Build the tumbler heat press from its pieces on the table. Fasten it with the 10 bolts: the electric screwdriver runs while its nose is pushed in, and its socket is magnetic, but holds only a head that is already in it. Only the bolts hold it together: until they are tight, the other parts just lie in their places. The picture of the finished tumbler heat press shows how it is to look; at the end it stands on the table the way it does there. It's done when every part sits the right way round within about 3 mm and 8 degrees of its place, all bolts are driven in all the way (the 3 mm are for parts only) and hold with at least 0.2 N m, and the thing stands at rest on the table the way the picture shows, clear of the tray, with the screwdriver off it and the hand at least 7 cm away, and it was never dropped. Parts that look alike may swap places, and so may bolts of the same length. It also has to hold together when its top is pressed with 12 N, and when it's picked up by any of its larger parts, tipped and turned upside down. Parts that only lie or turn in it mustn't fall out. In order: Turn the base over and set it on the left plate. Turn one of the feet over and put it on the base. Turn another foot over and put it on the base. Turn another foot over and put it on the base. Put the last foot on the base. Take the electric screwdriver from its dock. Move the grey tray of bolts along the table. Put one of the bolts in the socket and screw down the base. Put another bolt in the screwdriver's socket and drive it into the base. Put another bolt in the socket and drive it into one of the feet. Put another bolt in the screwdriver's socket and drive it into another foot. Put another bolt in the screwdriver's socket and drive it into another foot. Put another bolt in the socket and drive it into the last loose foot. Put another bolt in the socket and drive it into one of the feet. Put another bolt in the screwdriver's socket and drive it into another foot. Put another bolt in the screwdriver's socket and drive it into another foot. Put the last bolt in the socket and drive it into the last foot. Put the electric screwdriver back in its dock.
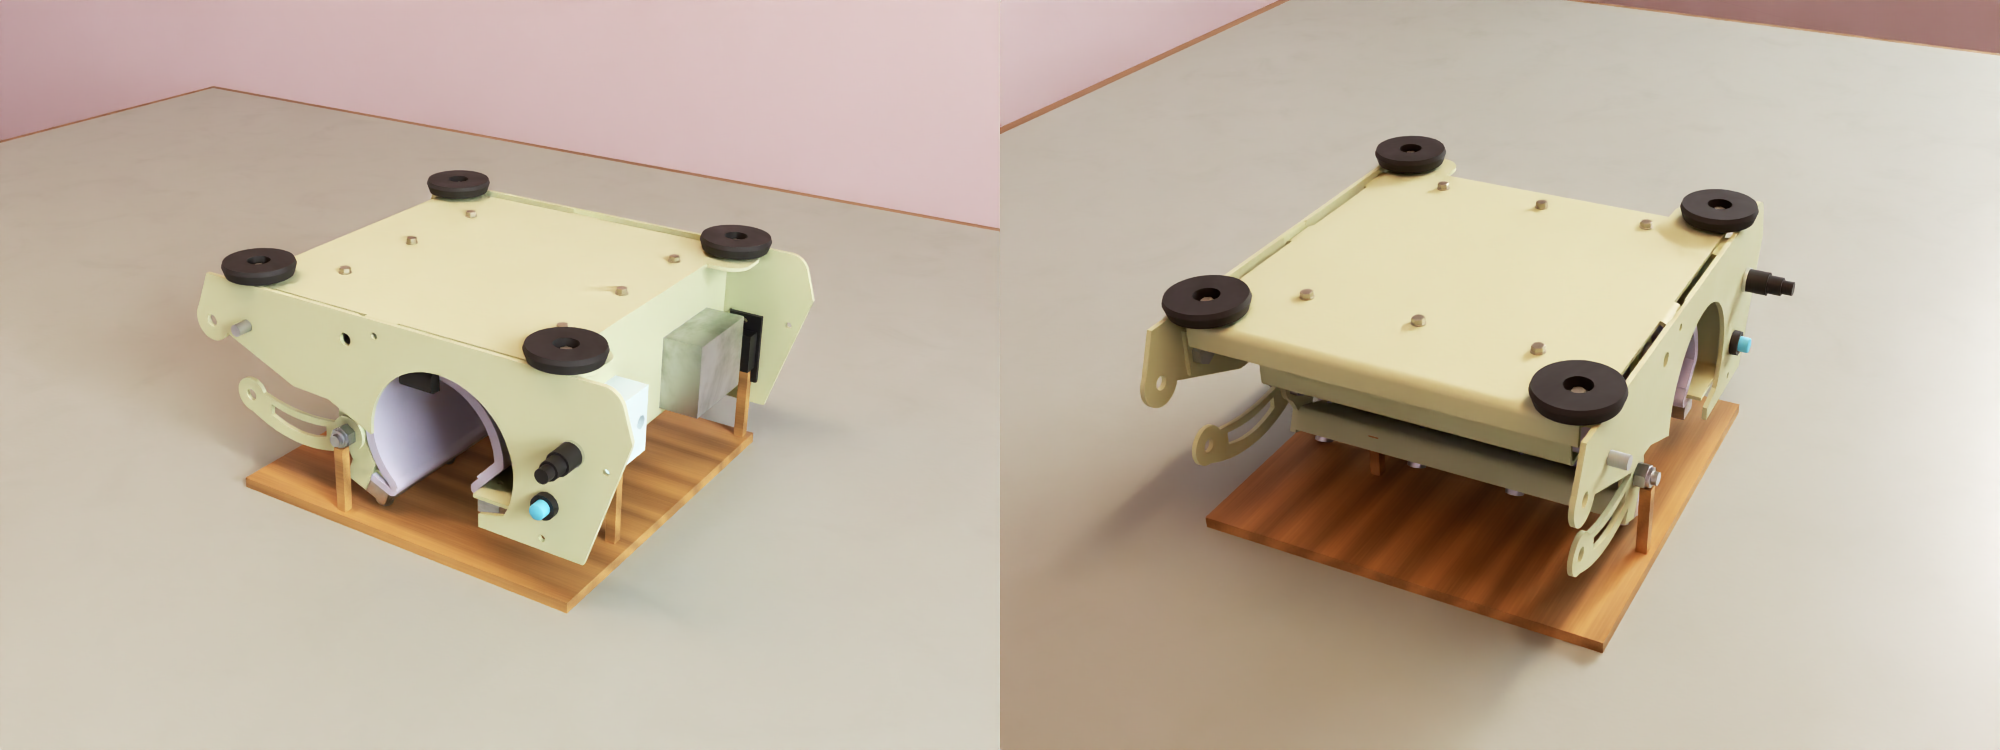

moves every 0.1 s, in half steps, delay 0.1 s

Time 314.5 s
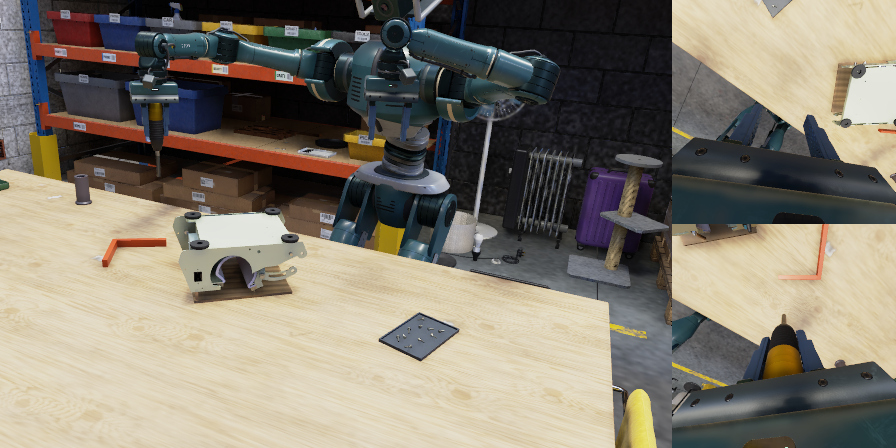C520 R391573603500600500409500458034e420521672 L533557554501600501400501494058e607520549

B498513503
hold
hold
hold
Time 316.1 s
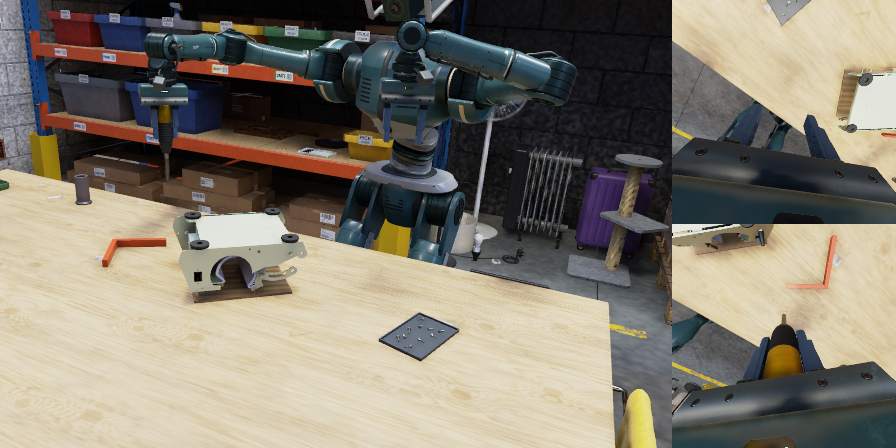C520 R395573600500600500409500457034e423521670 L538557552501600501400501495064e610520548

L507542463500512500540
L509558450500518500533
L510570439500522500500
L513576434499524502500
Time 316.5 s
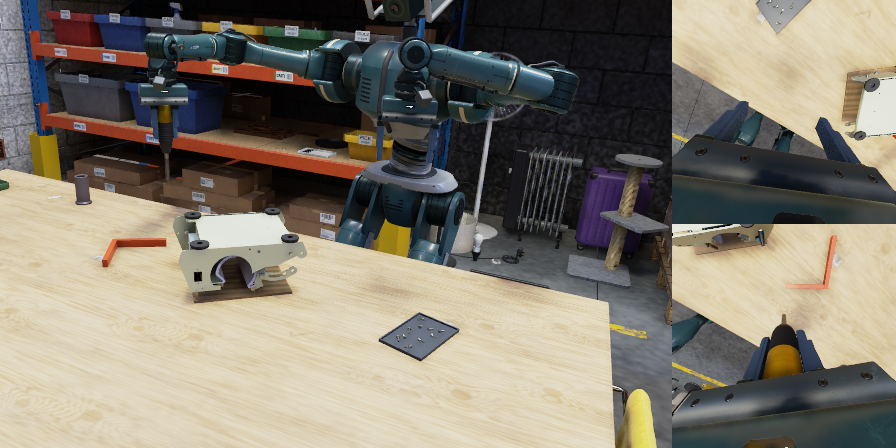C520 R395573600500600500409500457034e423521670 L540569542501600501400501507104e613527548

L516580433499524502500
L517580432498526499500
L514578432498526499500
L512576432499524502500
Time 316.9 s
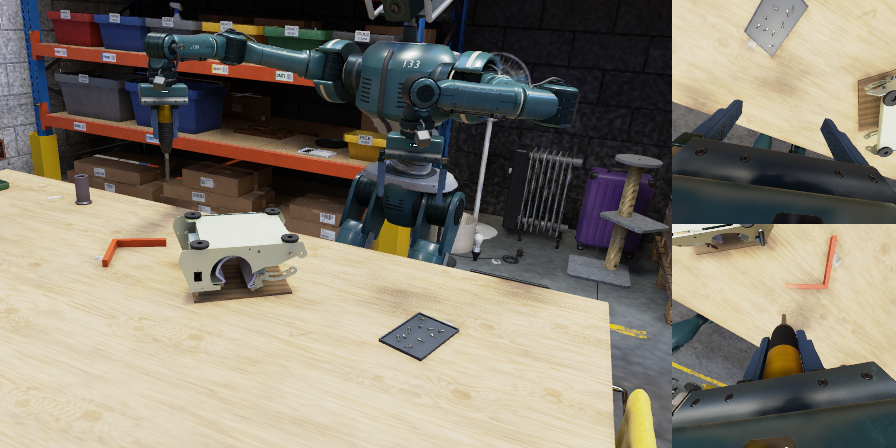C520 R395573600500600500409500457034e423521670 L543586528501600501403501525110e614534548

L511576433499524502500
L511576433497526501500
L511578433498526499500
L512578432499524502500
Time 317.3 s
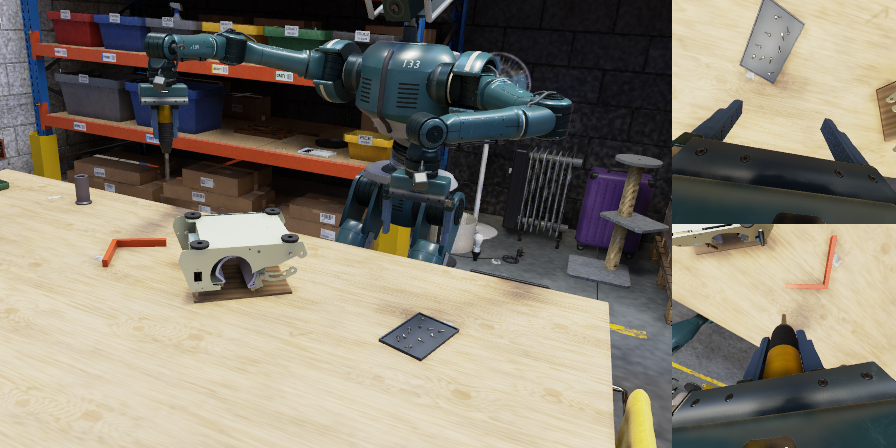C520 R395573600500600500409500457034e423521670 L546602513501600501410501543110e611540548

L512578432499524502500
L511576433499524502500
L508574439497522501500
L508570447497518501500
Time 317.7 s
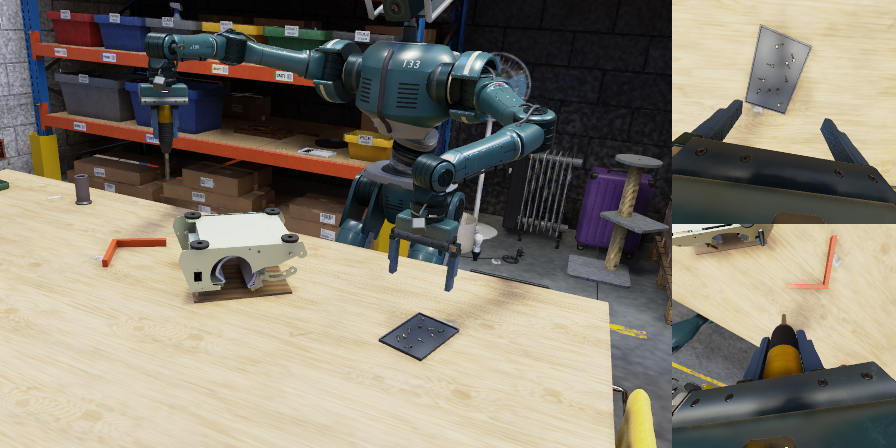C520 R395573600500600500409500457034e423521670 L548617501500600501417499556110e606545547

L507560463498514499500
L503548477
L500532488499502502500
L497518496499500502500
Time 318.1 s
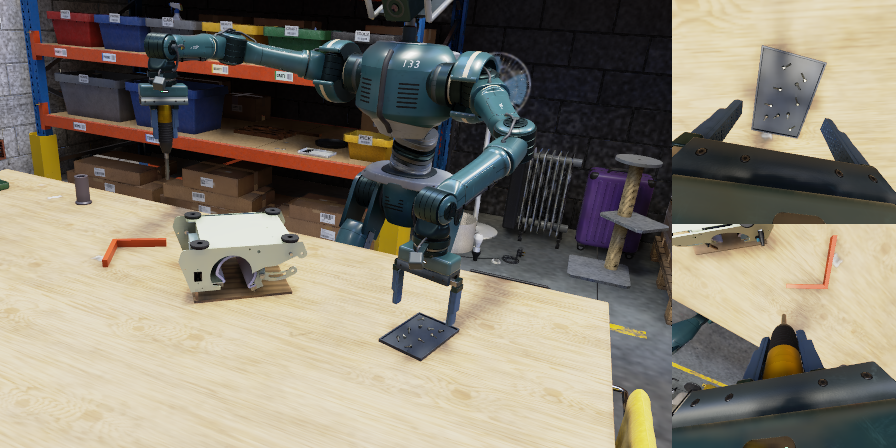C520 R395573600500600500409500457034e423521670 L550630494500600501422500563110e596552548

hold
hold
hold
hold
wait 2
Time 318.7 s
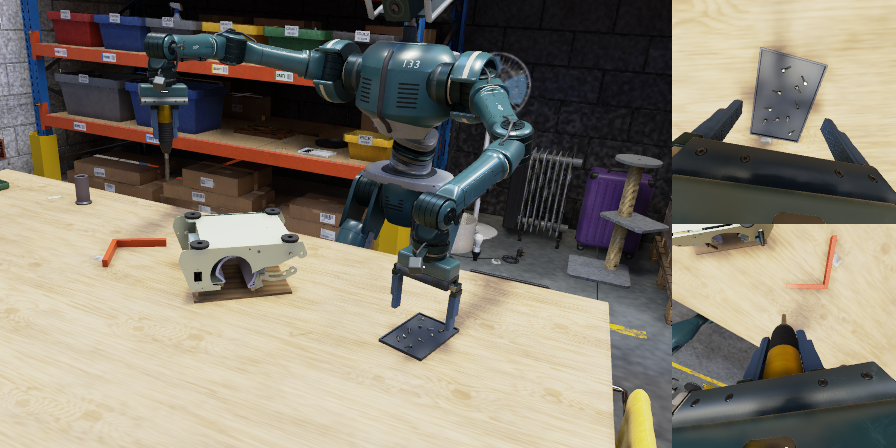C520 R395573600500600500409500457034e423521670 L549630494500600500422500563110e596553548

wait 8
L502502501
L502504501
L500508500
L501516498
L501522498
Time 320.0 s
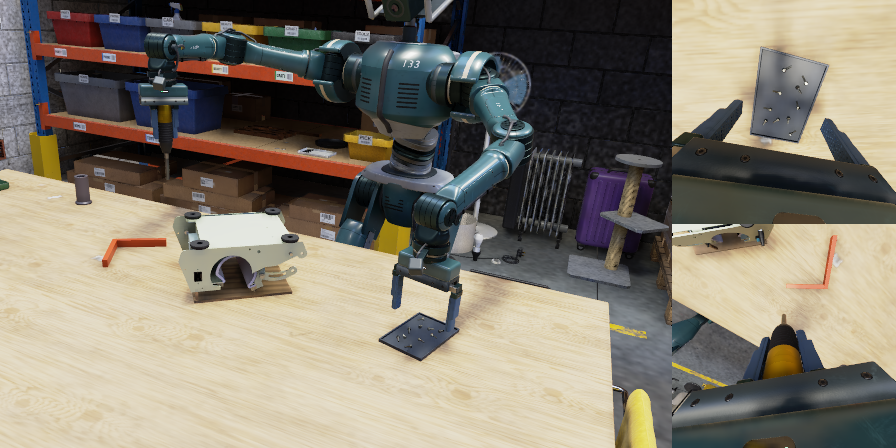C520 R395573600500600500409500457034e423521670 L549631494500600500422500563110e595553548

L503528499
L502530501500502500500
L500528500
L500522500
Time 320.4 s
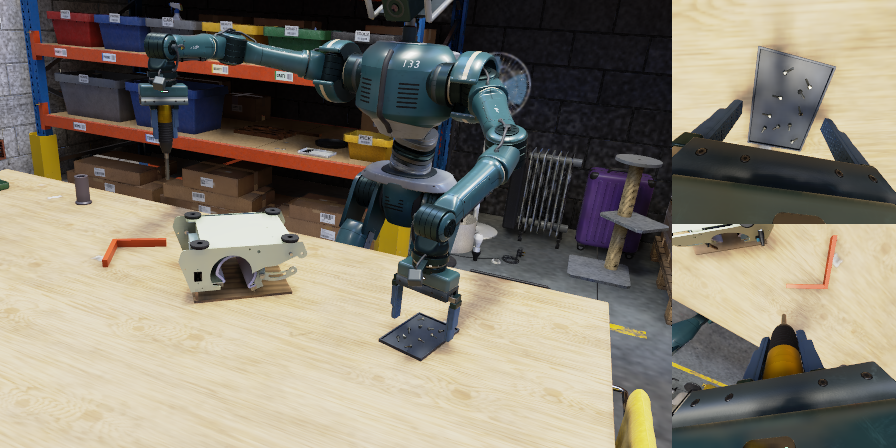C520 R395573600500600500409500457034e423521670 L550638494500600501423500563110e592557549

L500516500
L501510498
L501506498
hold
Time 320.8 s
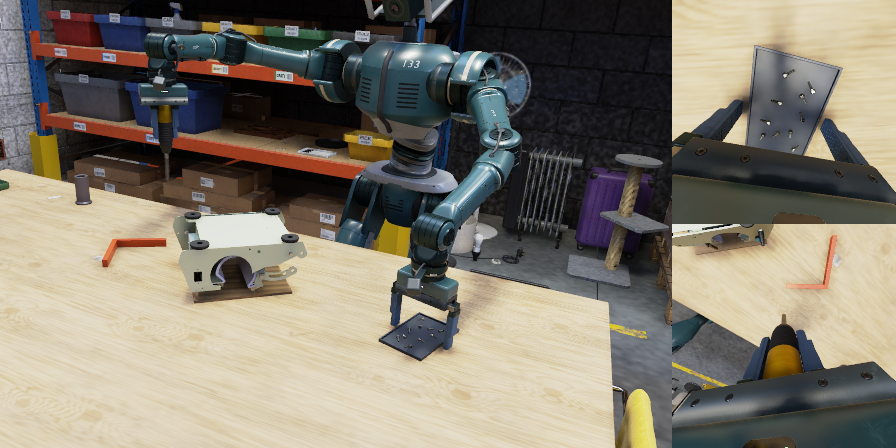C520 R395573600500600500409500457034e423521670 L550641493500600501423500563110e591558550

hold
L500500500500500500475
hold
hold
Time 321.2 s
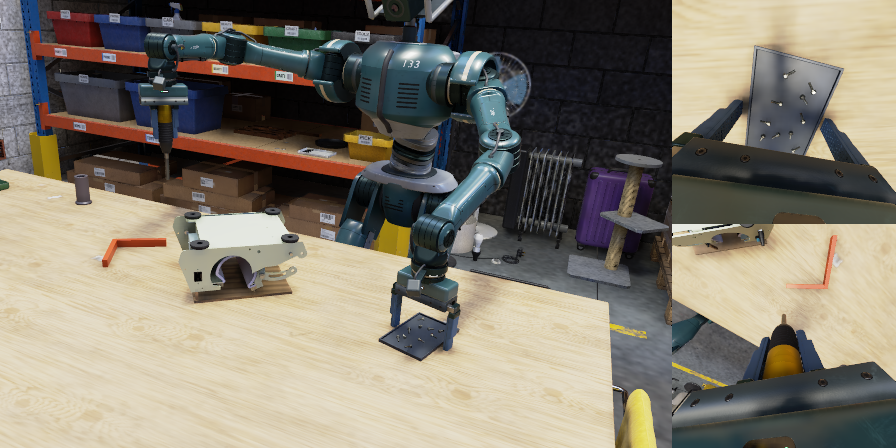C520 R395573600500600500409500457034e423521670 L550641493500600501423500563107e590558550

hold
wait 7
L501498498
L501494498
L501486498
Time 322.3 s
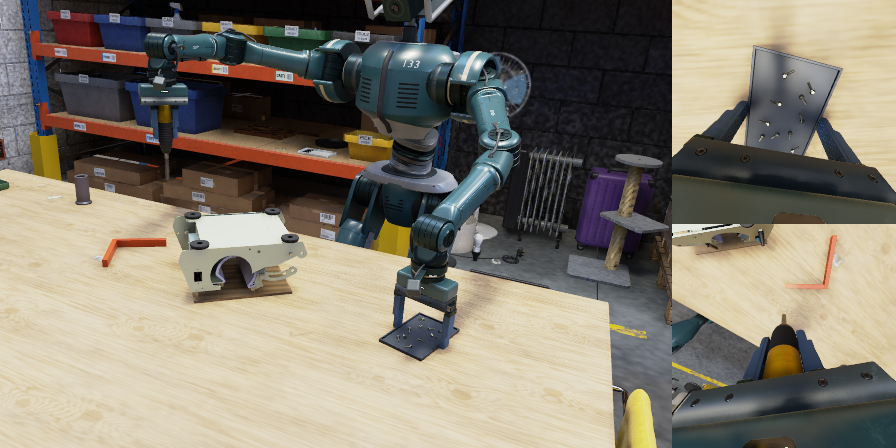C520 R395573600500600500409500457034e423521670 L550641493500600501423500563096e591558550

L500478500
L497466501
L496456507
L496458516
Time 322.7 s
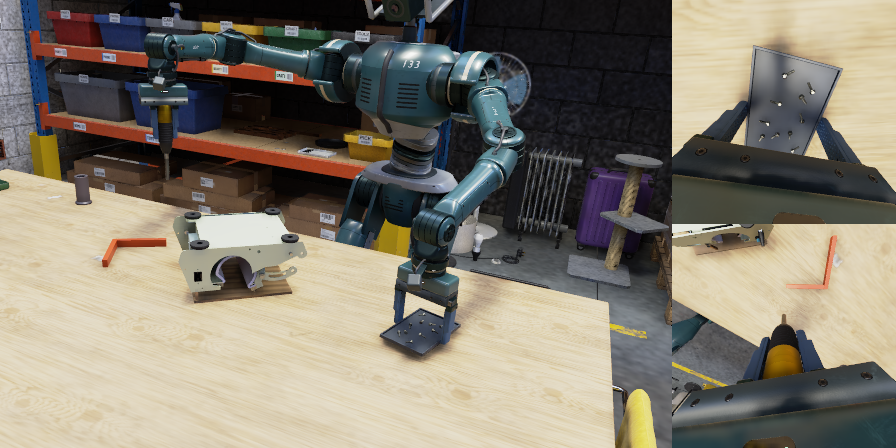C520 R395573600500600500409500457034e423521670 L550637493501600501423500563096e592557549

L494466528e535476494
L493476542
L490480547
L490486547
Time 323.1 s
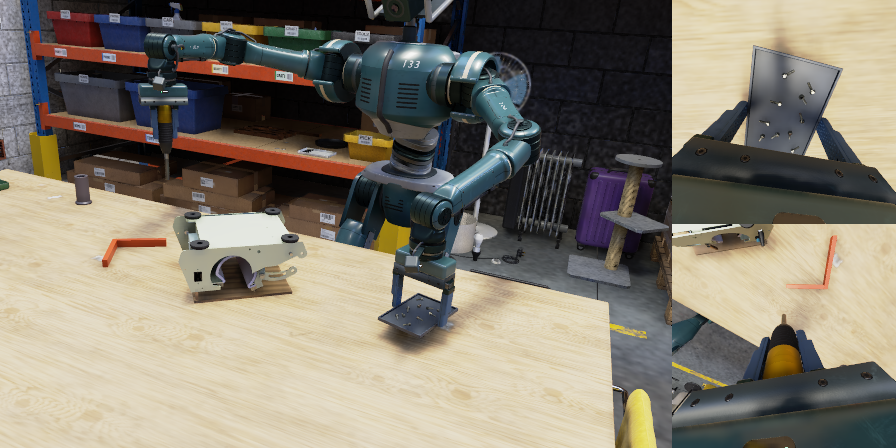C520 R395573600500600500409501457034e423521670 L548632500500600500423500563096e599553548

L491492538
L495494527
L498494517
hold
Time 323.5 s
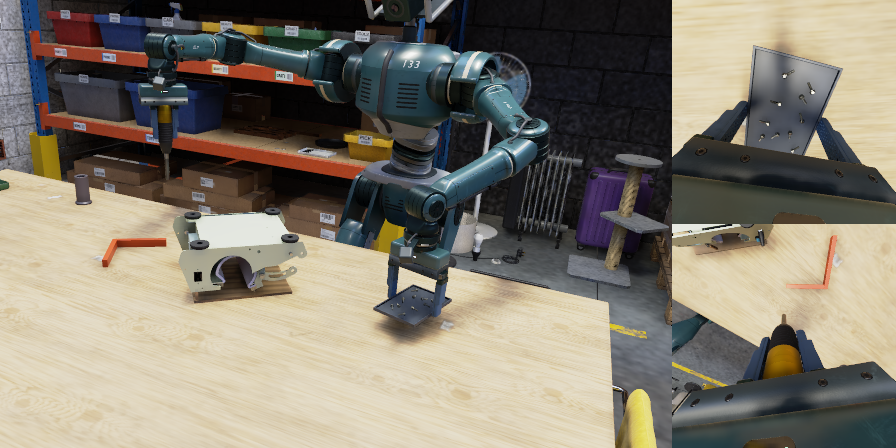C520 R395573600500600500409500457034e423521670 L547631508500600501423500563096e604551548

hold
L500494500
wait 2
B500499503
B500496512
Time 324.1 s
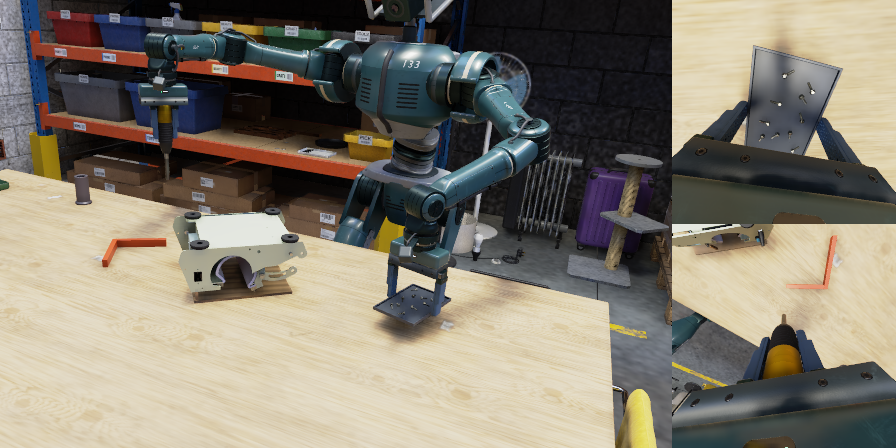C520 R395573600500600500409500457034e423521670 L547631508500600501423500563096e604552548

B499492526
B499489540
B498485552
B498482562
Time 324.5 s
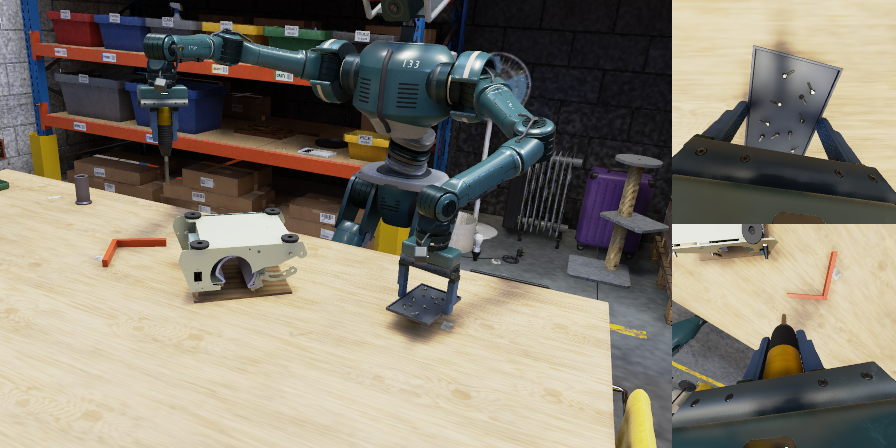C520 R399573589500600500414501450034e420521659 L558631510500600501417500556096e613551557

B499480570
B499479574
B499478576
B498478576
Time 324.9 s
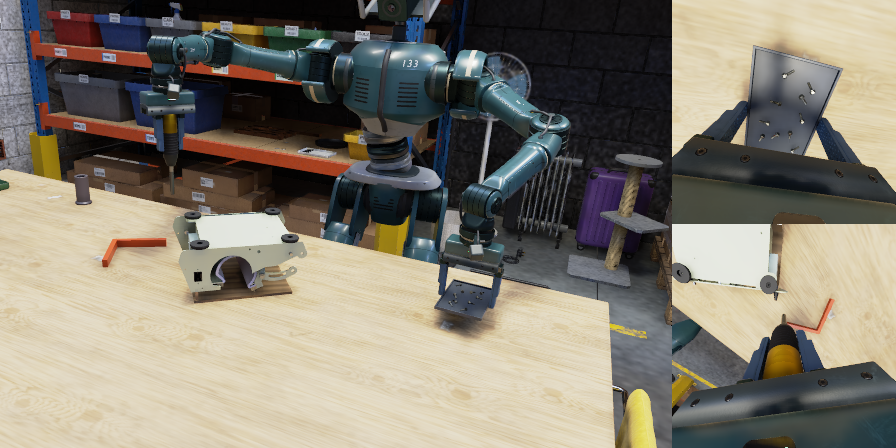C520 R409573567500600500424501435034e417521642 L579631518500600501409500541096e624551572

B499479572
B499481567
B499483558
B498486548
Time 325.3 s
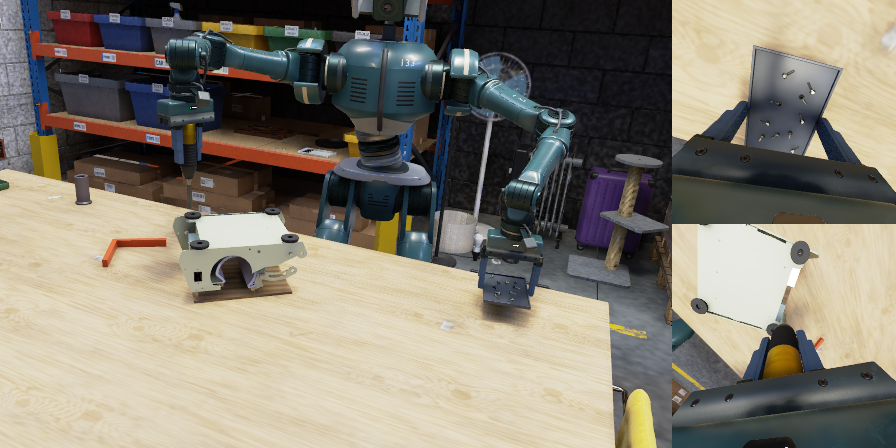C520 R426573544500600501439501420034e418521618 L603631532500600501402500520096e635552595

B499490536
B499494522
hold
hold
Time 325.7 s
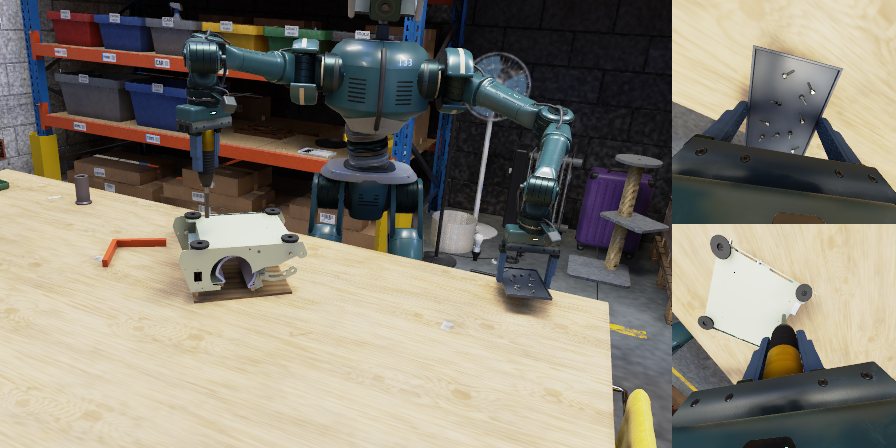C520 R437573533500600501449501414034e421521606 L614631542500600501400500509096e639552608

hold
hold
hold
hold
hold
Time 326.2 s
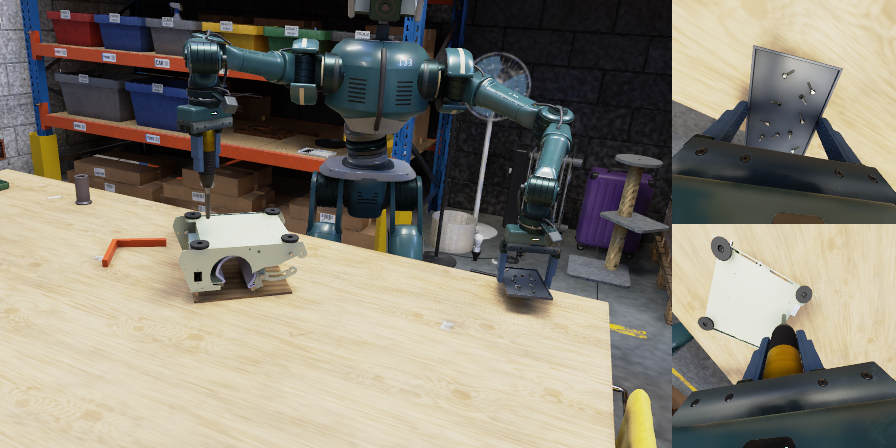C520 R436573533500600500449500414034e420521607 L614631541500600501400500509096e639552607

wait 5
L497494501
L492492502500504500500
L482492504500510500500
L468492505500516500500
L453494506500520500500
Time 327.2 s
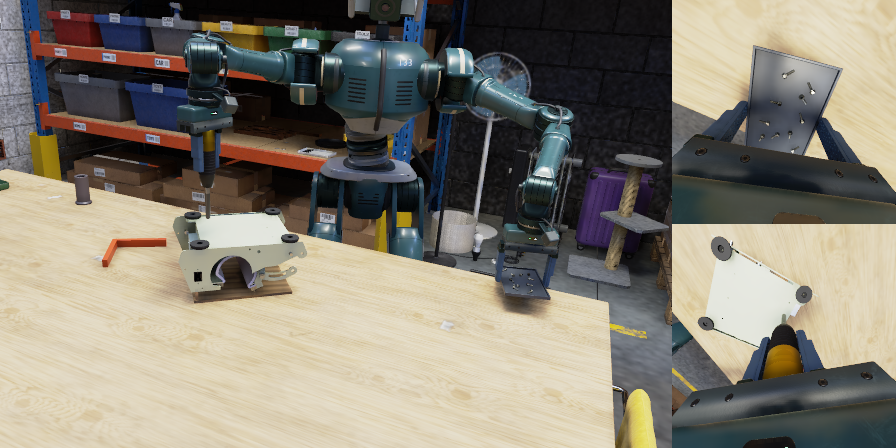C520 R436573533500600500449500414034e420521607 L611631542500600501401500514096e638552607

L441494504500526500500
L434492505500532500500
L431492506500534500500
L431494506500534500500
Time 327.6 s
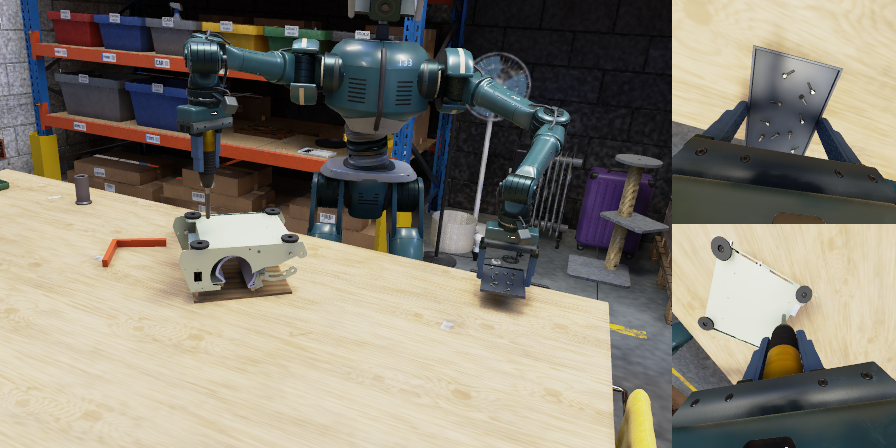C520 R436573533500600500449500414034e420521607 L599631543500600501406500534096e634552603

L429496505499532502500
L429494505499532502500
L429494505500534500500
L427494504500534500500
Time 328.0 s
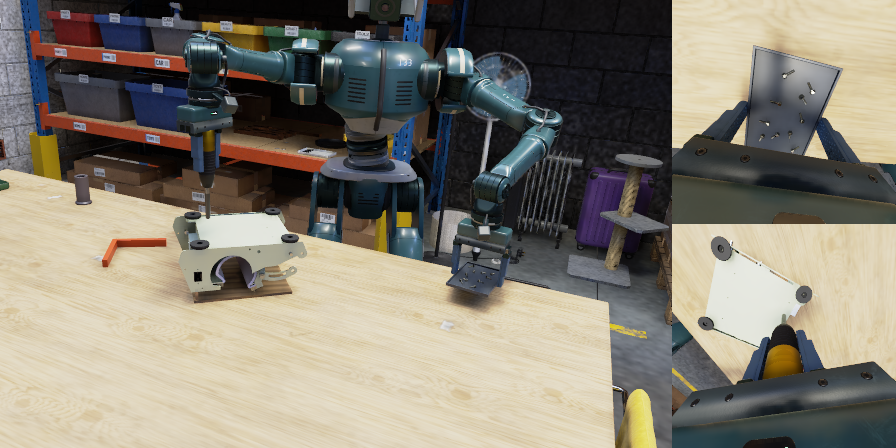C520 R436573533500600500449500414034e420521607 L586632544500600501415500553096e629553600

L426494506500534500500
L433496507500532500500
L441502504499530502500
L452508504499528502500
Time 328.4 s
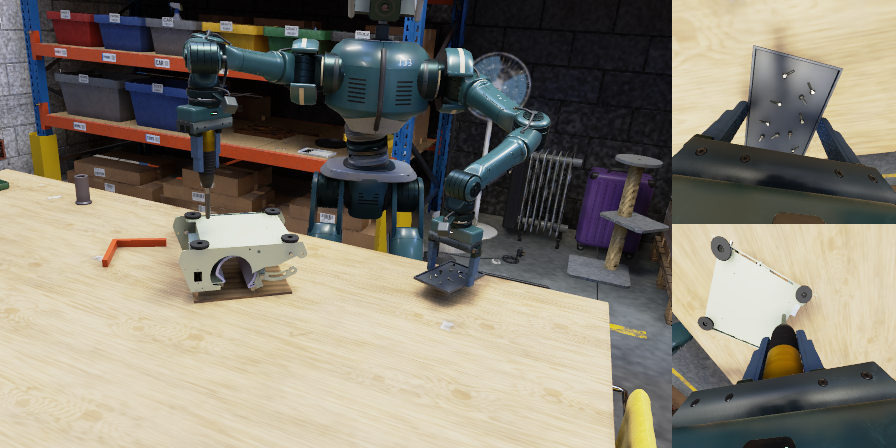C520 R436573533500600500449500414034e420521607 L569632544500600501433500574096e618555595

L464516503500524500500
L474518502500516500500
L487520500498510499500
L496516500
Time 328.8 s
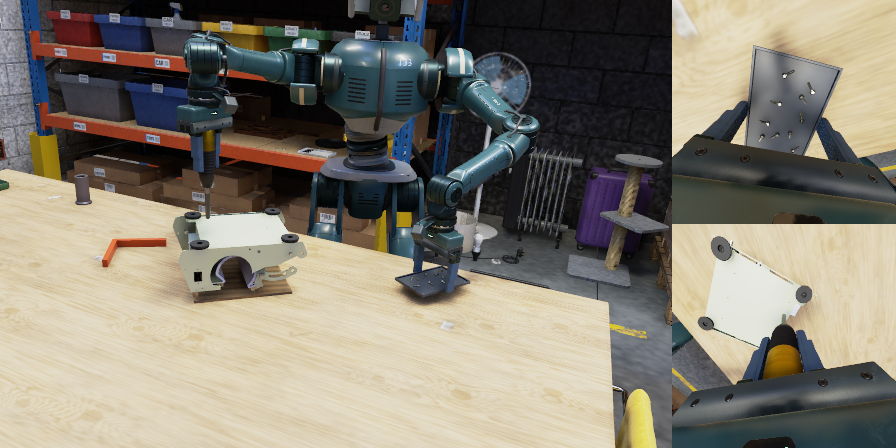C520 R436573533500600500449500414034e420521607 L562637545500600501445499584096e613558594

L499512502
L499508502
L502504501
L502500501
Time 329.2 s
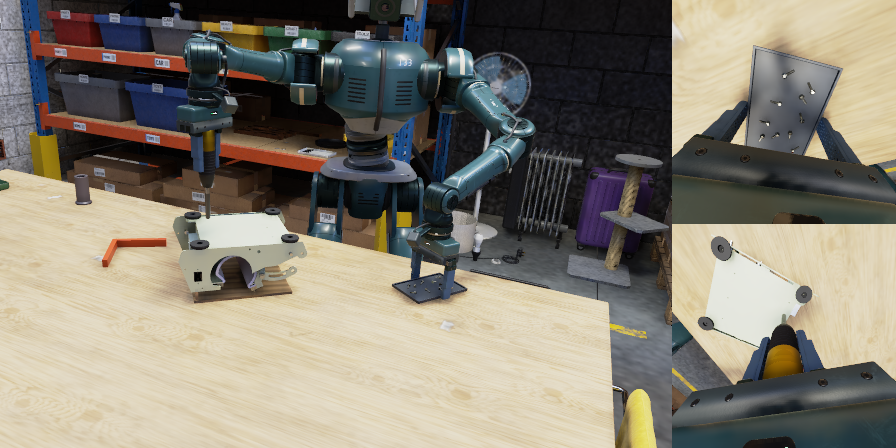C520 R436573533500600500449500414034e420521607 L562640545500600500446500584096e612559594

L500498500
hold
hold
L500502500500500500514
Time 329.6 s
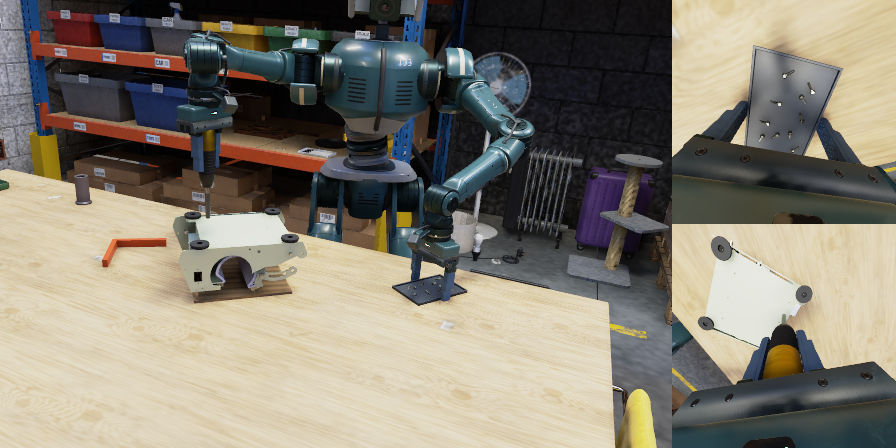C520 R436573533500600500449500414034e420521607 L562641545500600501446500584096e611559594

hold
hold
hold
hold
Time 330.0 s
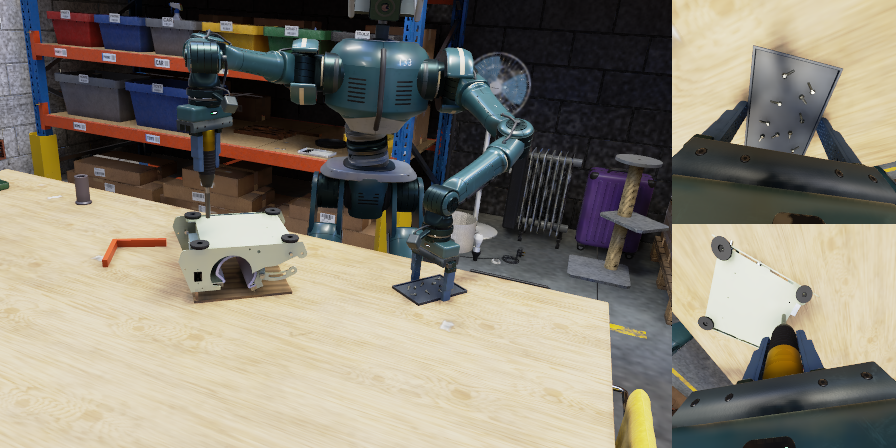C520 R436573533500600500449500414034e420521607 L562641544500600500446500584104e611559594

hold
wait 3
L501500503
L501496503
L501488503
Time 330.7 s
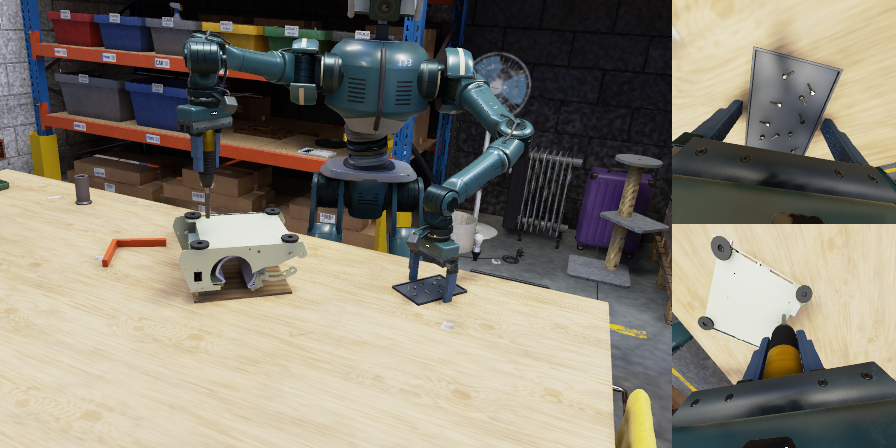C520 R436573533500600500449500414034e420521607 L562641545500600500446500584110e611559594

L500476500
L498466499
L498460499
L499458497
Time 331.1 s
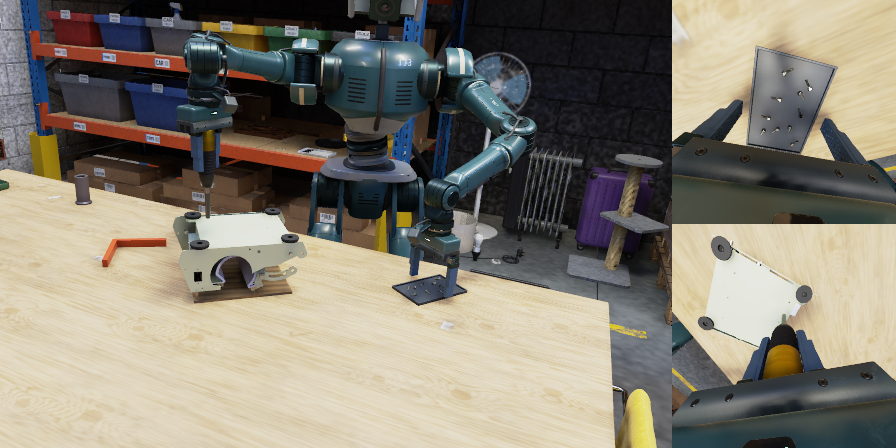C520 R436573533500600500449500414034e420521607 L562637545500600500446500584110e613557594

L499462497
L500474500
L501484503
hold
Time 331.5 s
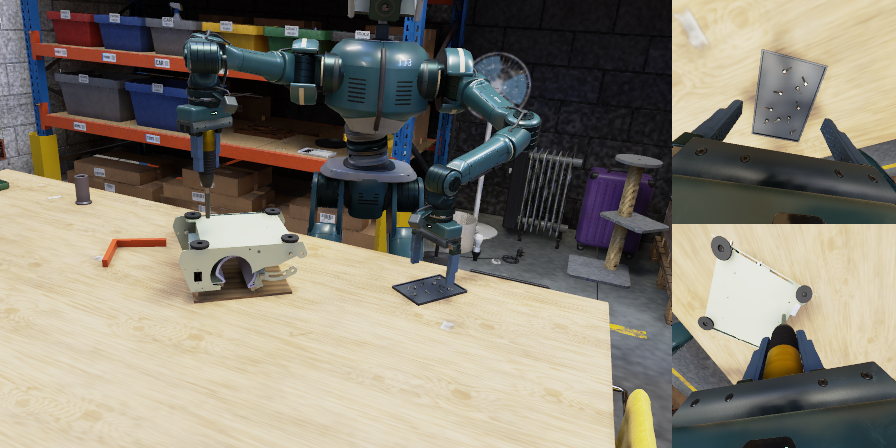C520 R436573533500600500449500414034e420521607 L562629545500600500446500584110e615553593

hold
hold
hold
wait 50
L500500500500502500460
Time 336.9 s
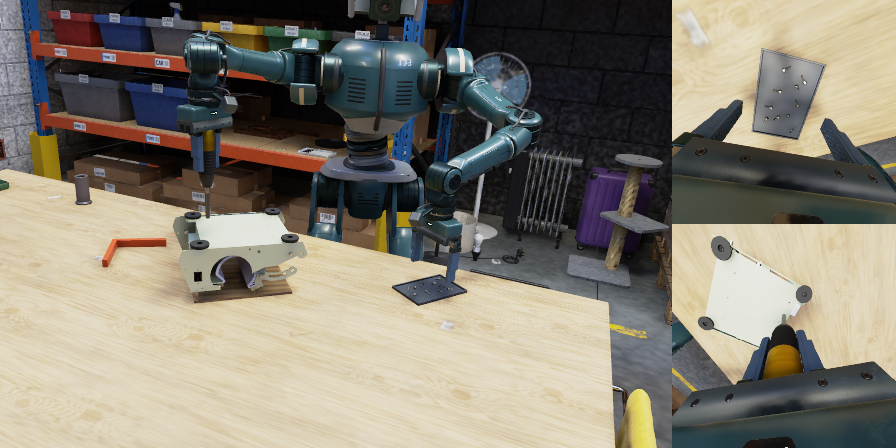C520 R436573533500600500449500414034e420521607 L562628545500600501446500584110e615553593

L499500497500508500460
L500502496500518500460
L499502493500532500460
L499504490500546500460
